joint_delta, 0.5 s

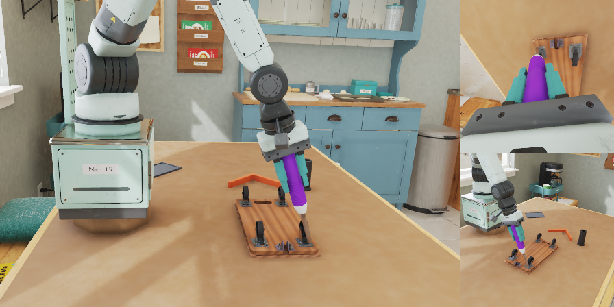R joints 60 38 34 124 -27 10 -97, 404 -224 173, 34 8 -94, -94 4 -33, 32. Camera 144 -1027 453, 14 95 -26, 99 -14 4

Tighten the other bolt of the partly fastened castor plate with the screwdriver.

R328516437329509792580469
